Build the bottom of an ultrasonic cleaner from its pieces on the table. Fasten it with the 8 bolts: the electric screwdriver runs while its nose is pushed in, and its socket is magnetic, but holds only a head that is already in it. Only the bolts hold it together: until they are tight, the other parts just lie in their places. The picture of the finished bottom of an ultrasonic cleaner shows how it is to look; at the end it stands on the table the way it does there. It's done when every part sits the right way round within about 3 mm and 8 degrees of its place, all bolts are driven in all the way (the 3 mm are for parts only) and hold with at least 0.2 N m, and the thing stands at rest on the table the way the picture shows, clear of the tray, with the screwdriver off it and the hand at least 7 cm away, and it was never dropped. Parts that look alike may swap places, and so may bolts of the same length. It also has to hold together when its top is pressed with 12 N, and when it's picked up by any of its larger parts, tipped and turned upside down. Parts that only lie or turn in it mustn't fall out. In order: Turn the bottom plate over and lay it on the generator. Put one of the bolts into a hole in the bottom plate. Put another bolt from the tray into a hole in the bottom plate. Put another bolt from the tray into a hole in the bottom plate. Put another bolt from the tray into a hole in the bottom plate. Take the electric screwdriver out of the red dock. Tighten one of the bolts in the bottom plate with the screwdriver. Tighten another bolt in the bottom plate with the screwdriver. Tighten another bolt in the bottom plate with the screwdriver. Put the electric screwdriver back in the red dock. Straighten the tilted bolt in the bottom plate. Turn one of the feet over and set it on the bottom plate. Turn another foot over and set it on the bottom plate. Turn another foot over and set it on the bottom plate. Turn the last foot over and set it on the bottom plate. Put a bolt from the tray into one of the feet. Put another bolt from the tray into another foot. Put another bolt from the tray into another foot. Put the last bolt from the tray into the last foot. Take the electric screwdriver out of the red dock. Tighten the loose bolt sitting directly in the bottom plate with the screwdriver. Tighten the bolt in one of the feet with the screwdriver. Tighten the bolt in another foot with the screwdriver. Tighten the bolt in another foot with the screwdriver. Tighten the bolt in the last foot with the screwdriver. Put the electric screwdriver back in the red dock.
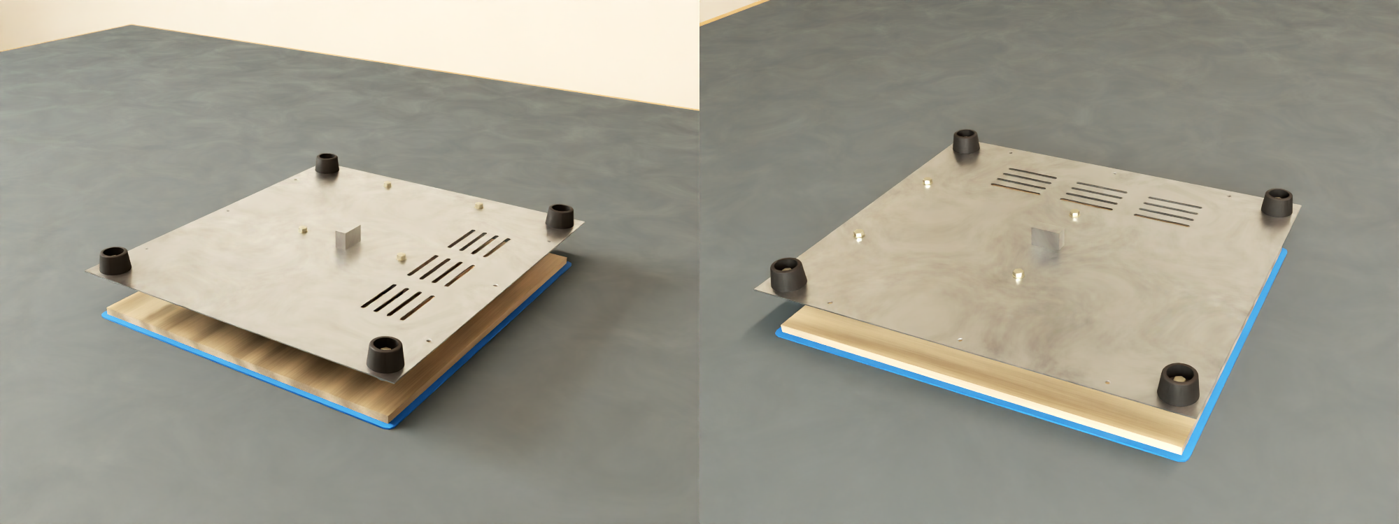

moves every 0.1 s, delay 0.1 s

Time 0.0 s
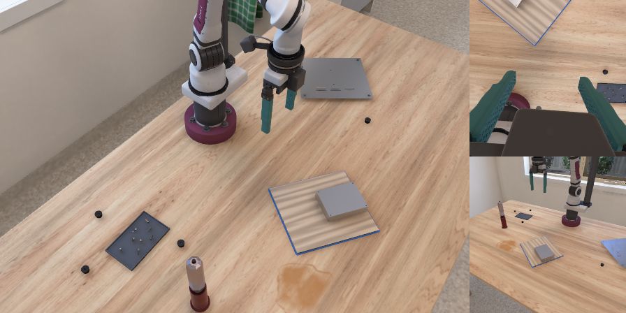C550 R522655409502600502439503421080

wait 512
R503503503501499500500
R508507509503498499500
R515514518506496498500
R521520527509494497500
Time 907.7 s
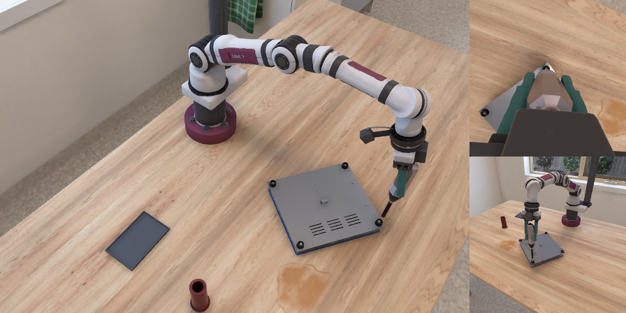C550 R597693389524597493461502408033

R497505500
R498506501
R499506501
R500505500
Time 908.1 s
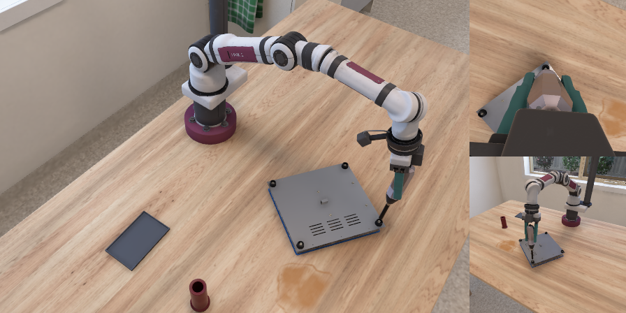C550 R596696390524597493461502408033

R500504500
R500503500
R500503500
R500502500
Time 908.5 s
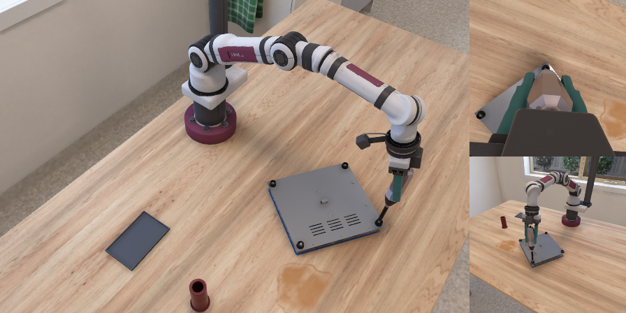C550 R596697389524597493461502408033

R500501500
hold
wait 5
R500499501
hold
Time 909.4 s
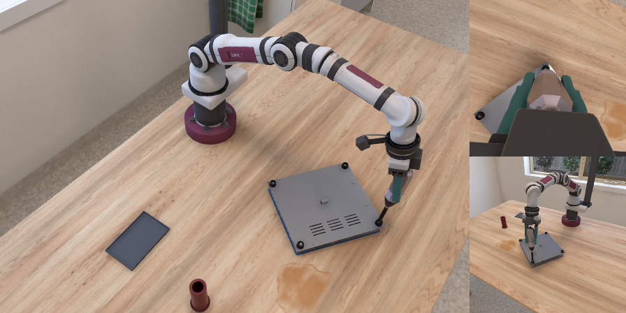C550 R596698389524597493461502408033

R500498501
hold
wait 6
R499500500
R499501500
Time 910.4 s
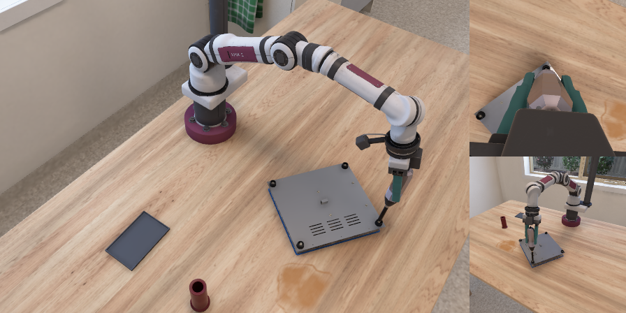C550 R596698390524597493461502408033

R500501500
hold
R500500500
R500500500
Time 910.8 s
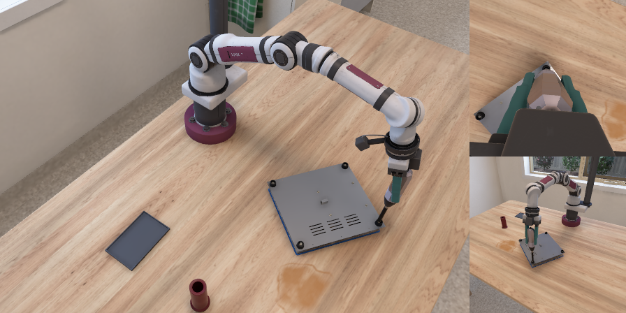C550 R596699390524597493461502408033

R500500500
hold
hold
hold
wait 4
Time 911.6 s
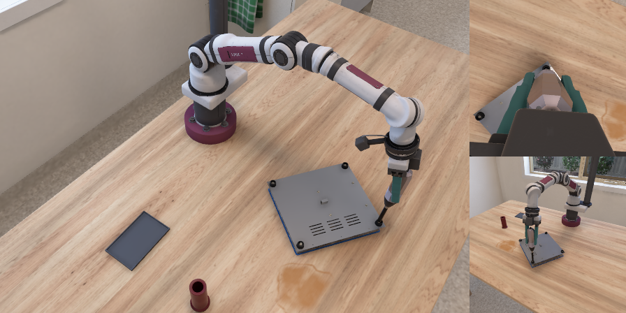C550 R596699390524597493461502408033

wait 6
R501499499
R502499499
hold
hold
hold
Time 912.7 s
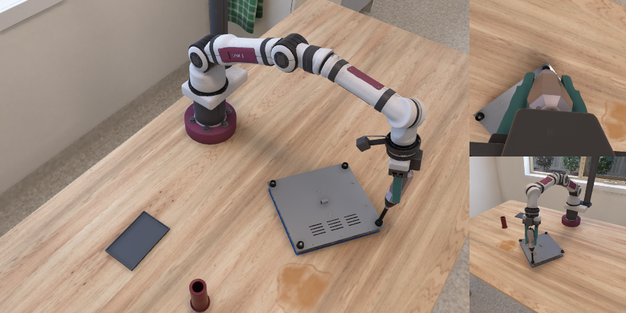C550 R596699390523597493461502408033

hold
hold
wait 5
R498499501
R497499500
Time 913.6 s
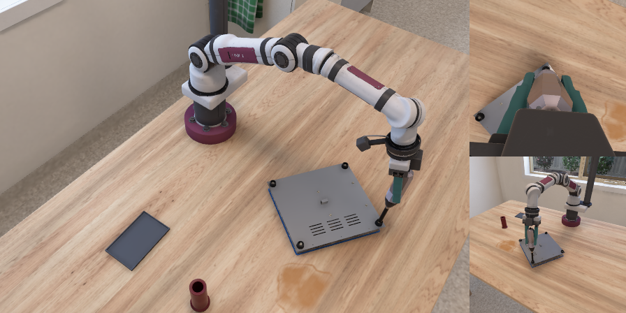C550 R596699389524597493461502408033

R498499499
R500499498
R501499499
R502499500
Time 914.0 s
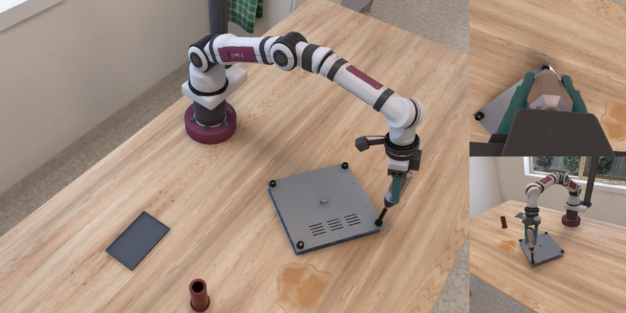C550 R596699389524597493461503408033

R502499501
R502500502
R500500502
R499499502
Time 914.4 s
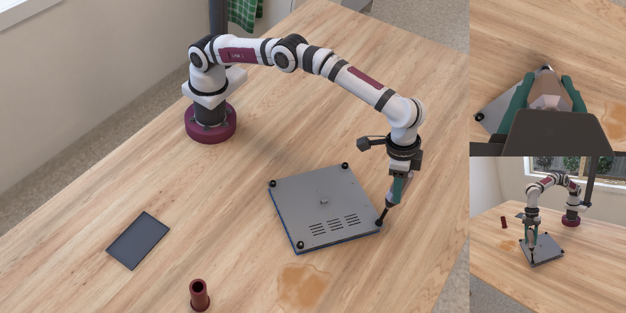C550 R597699390524597492461502408033

R498499501
hold
R500500499
hold
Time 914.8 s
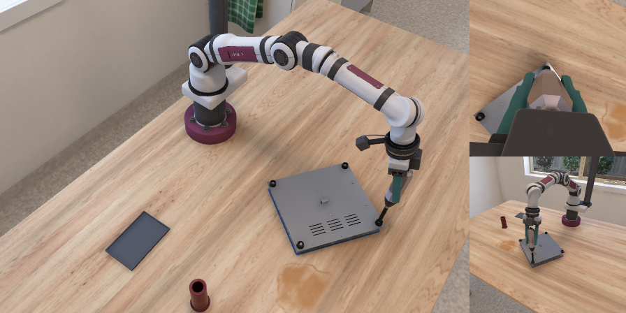C550 R596699390524597493461502408033

R501500499
hold
hold
hold
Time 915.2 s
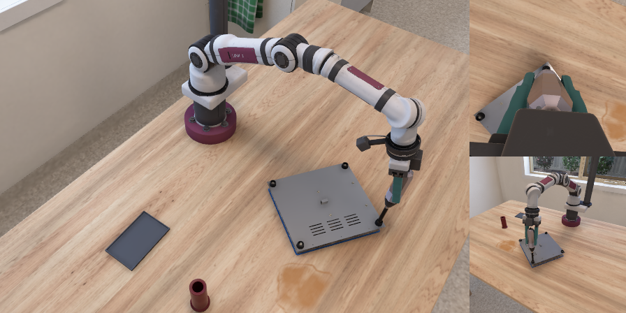C550 R596699390523597493461502408033

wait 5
R500497499
R499493499
R499491500500504500500
R500492500500509500500
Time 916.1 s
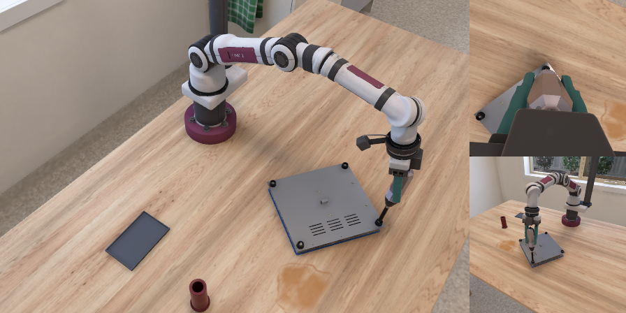C550 R596698389524597493461502408033

R501492499500514500500
R500491499500518500500
R500492499500520500500
R500492499500519499500
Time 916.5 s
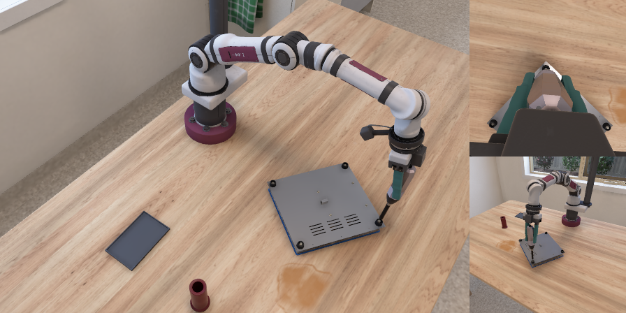C550 R596694390521597487439502421033

R500493499500515500500
R500494499500511500500
R500496499500506500500
hold
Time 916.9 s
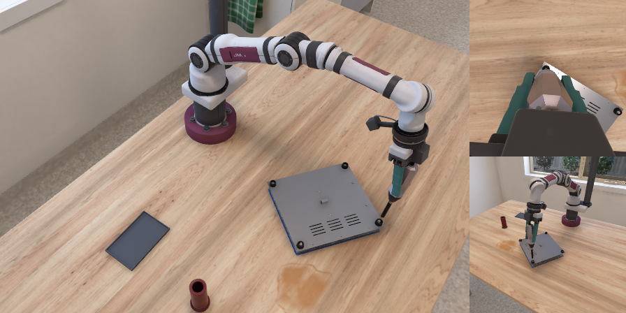C550 R596693390519597484427503432033

hold
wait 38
R499502501
R498505503
R498506502
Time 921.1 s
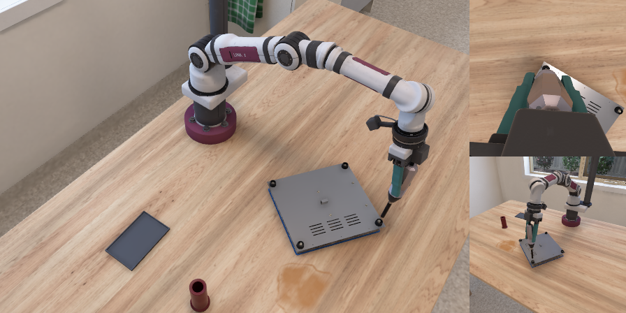C550 R596693390519597484427503432033

R499507501
R500507500
R500506501
R499505500
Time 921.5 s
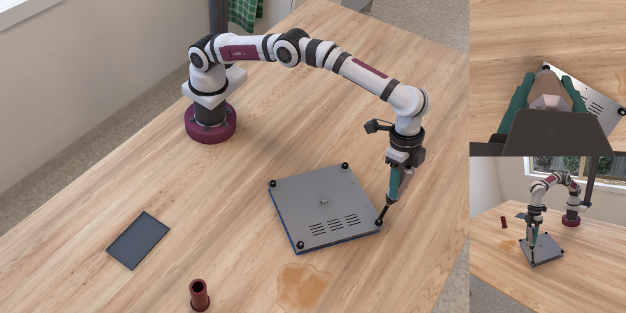C550 R595697390519597484427503432033

R499504500
hold
hold
R500499501
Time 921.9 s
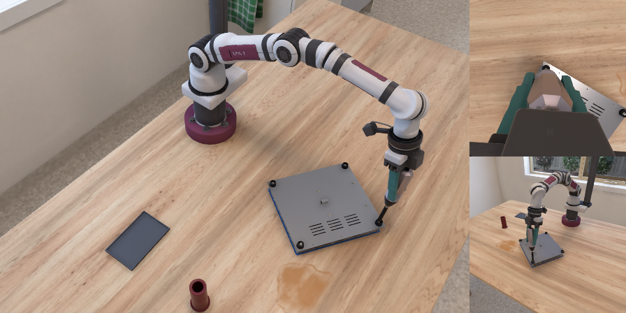C550 R595698390519597484427503432033

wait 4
R500500500
hold
R500501500
R500501500
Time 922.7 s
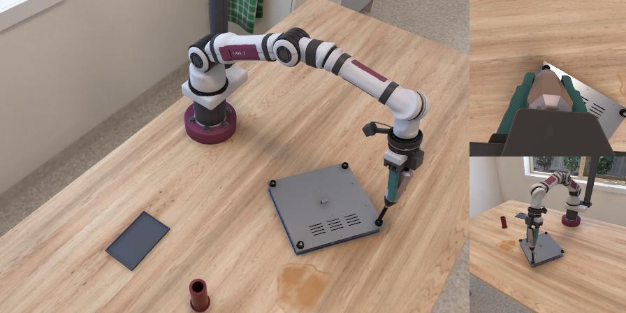C550 R595699390519597484427503432033

R500501500
hold
R500501500
hold
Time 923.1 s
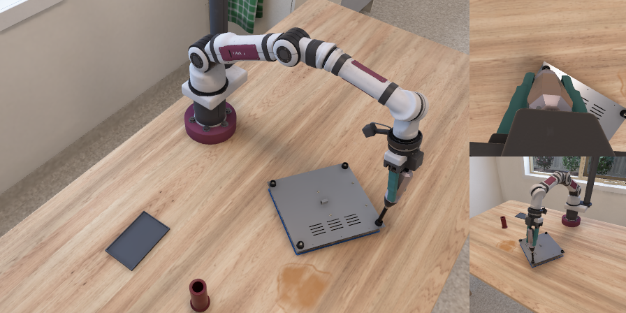C550 R595699390519597484427503432033

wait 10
R500500500
hold
R501499499
R502499498
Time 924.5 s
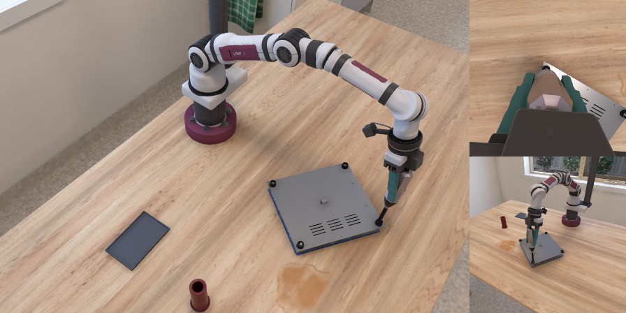C550 R595699390519597484427503432033

hold
R502499498
hold
R501499500
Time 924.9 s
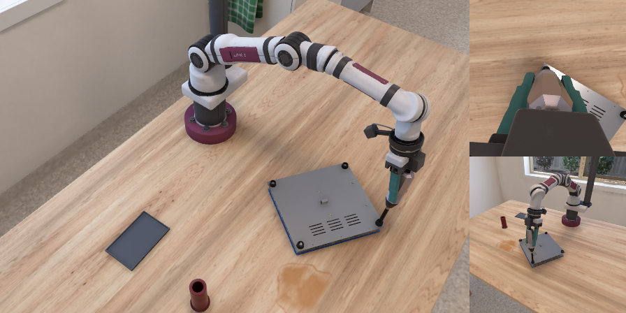C550 R596699390518597484427503432033

hold
R500500502
R499500502
R498500501
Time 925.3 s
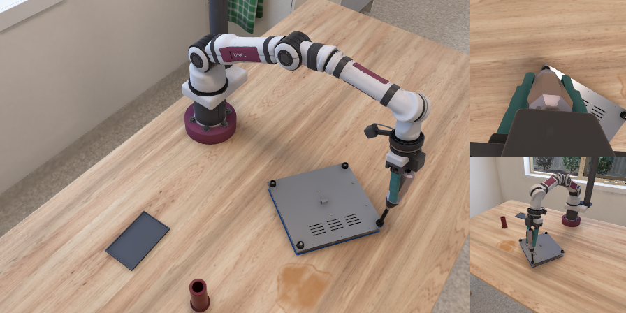C550 R596699390519597484427503432033

hold
R498500499
hold
R500500498
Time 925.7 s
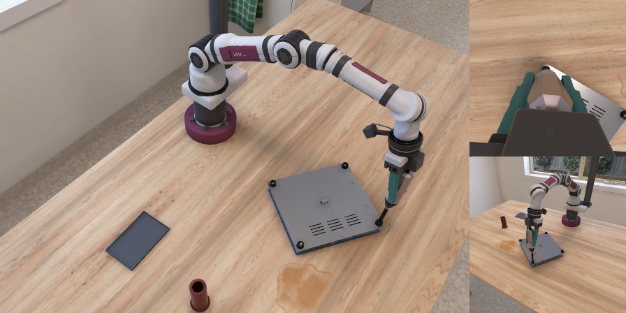C550 R596700390519597484427503432033

hold
R501500500
hold
R501499501
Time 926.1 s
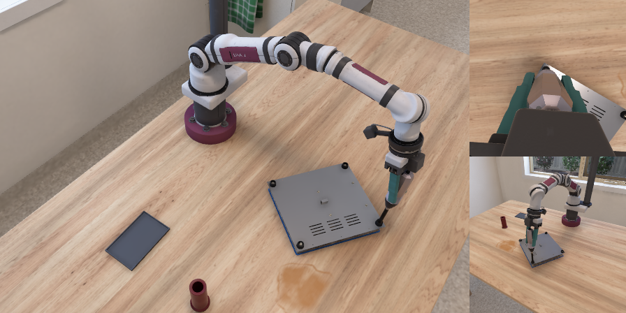C550 R596700390518597484426503432033

hold
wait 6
R500500500
R500503500
R500505500
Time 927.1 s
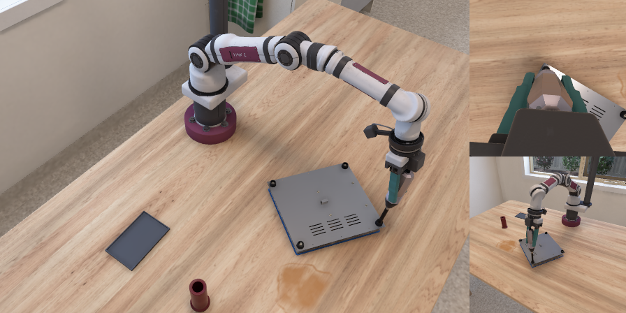C550 R596700390518597484427502432033

R500507500
hold
hold
hold
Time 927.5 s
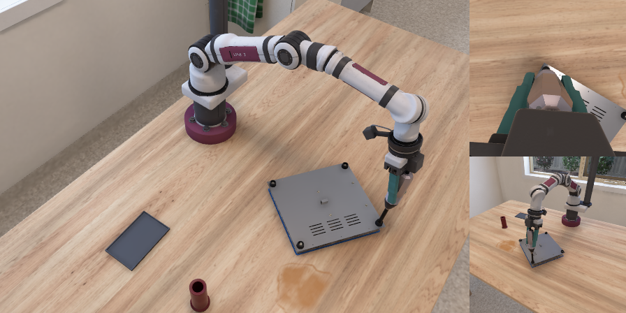C550 R596701390519597484427503432033

hold
R500505500
hold
hold
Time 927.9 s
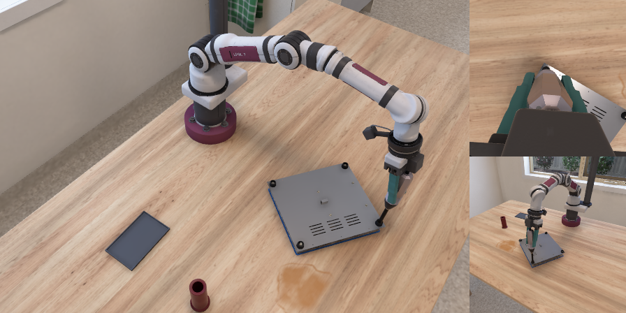C550 R596701390519597484427503432033

hold
R500505500
hold
hold
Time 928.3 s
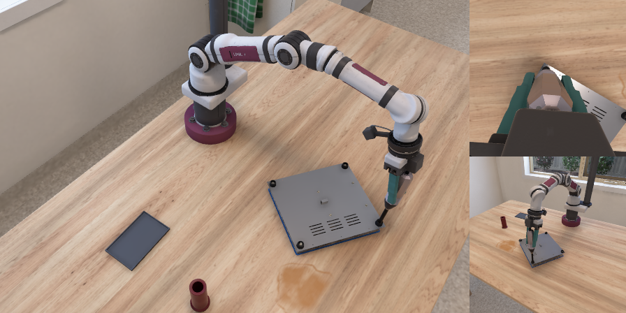C550 R596701390519597484427503432033

hold
R500505500
hold
hold
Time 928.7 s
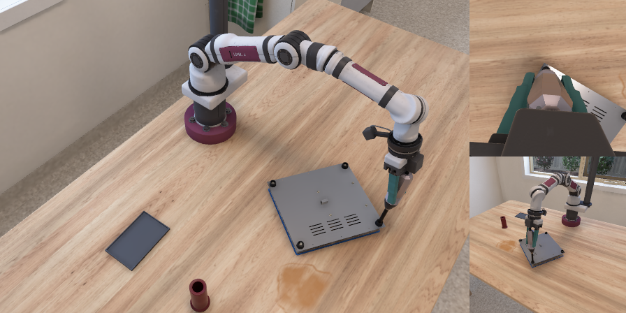C550 R596701390519597484427503432033

hold
R500505500
hold
hold
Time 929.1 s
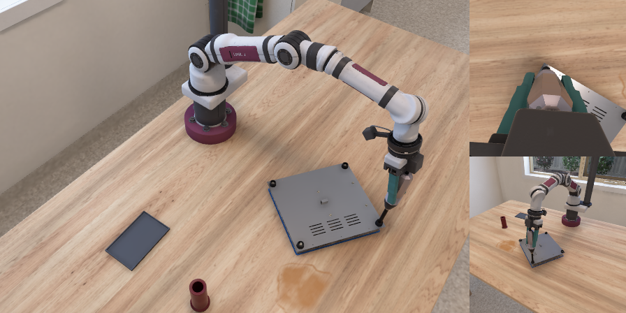C550 R596701390519597484427503432033

R500505500
hold
hold
R500505500
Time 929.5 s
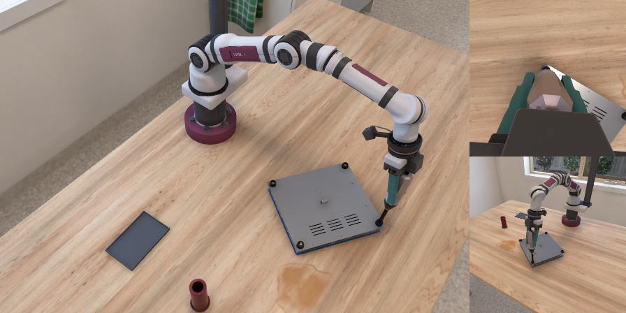C550 R596701390519597484427503432033

hold
hold
R500505500
hold
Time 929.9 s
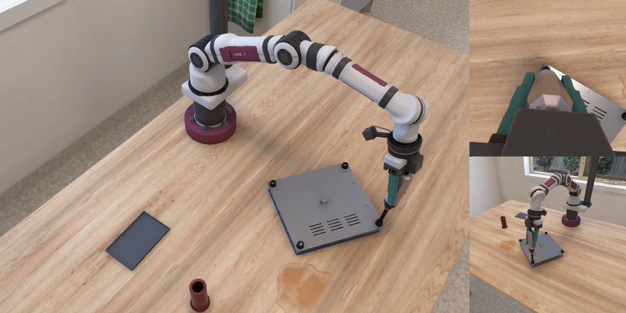C550 R596701390519597484427503432033

hold
R500505500
hold
hold
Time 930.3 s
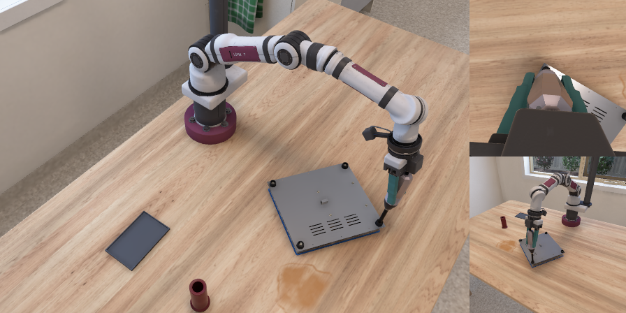C550 R596701390519597484427503432033

R500505500
hold
hold
hold
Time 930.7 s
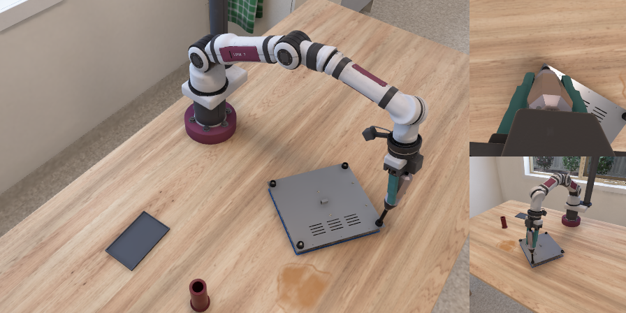C550 R596702390519597484427503432033

hold
R500505500
hold
hold
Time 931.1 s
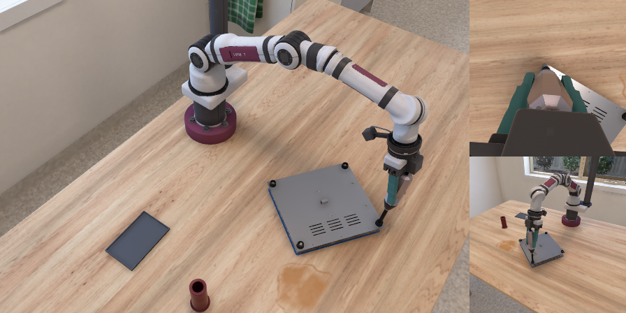C550 R596702390519597484427503432033

hold
hold
hold
hold
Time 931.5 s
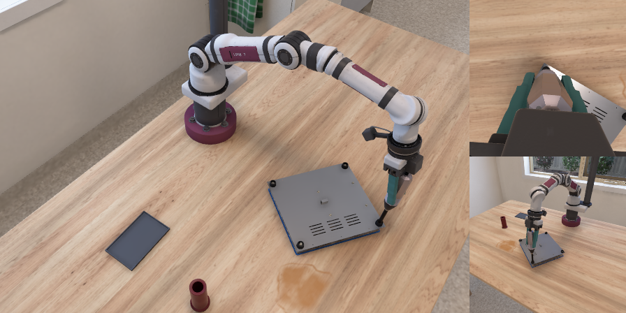C550 R596702390519597484427503432033

hold
R500505500500502500500
hold
hold
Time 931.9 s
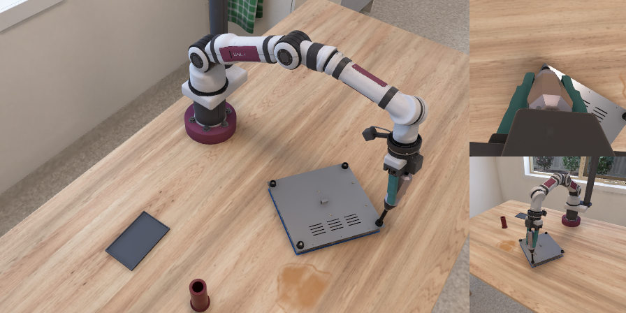C550 R596702390519597483426503433033

hold
R500504500
hold
hold
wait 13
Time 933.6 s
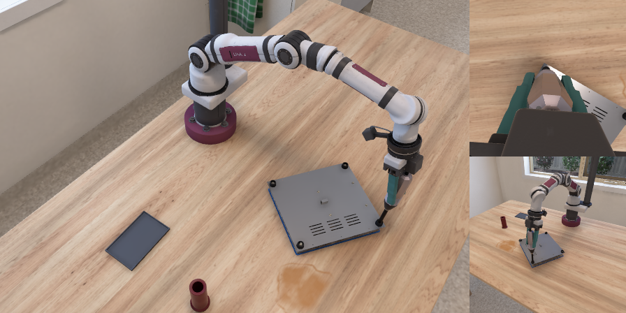C550 R596702390519597483426503433033

hold
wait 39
R500501499
R500493499
R494487497
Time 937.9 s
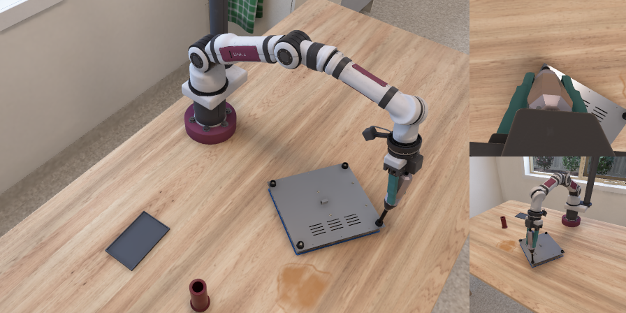C550 R596701390518597484426503433033

R482484493500500501500
R467484488501500502500
R459489487
R454493486501500501500
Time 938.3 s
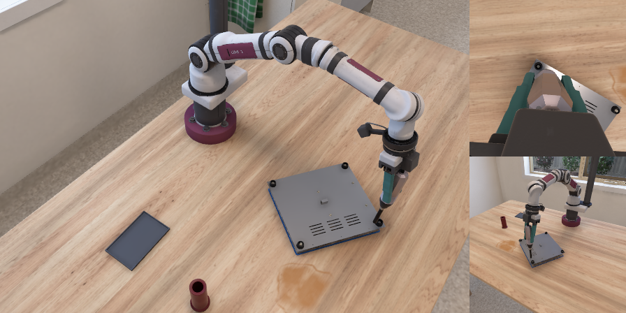C550 R587696386518597485426503432033

R453495487501500501500
R453495487
R453495487
R452495486
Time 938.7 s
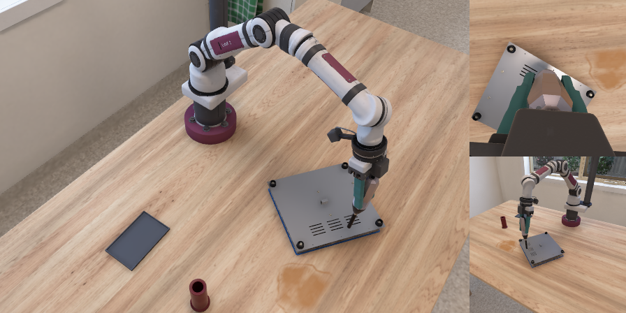C550 R571694382518597485426503432033

R453496486500500500500
R456495487499500500500
R460495489
R467496491
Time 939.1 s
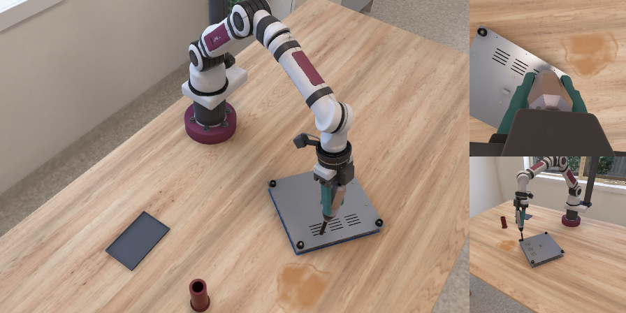C550 R550693376519597484426503432033

R477499493499500500500
R486501496
hold
R498499500
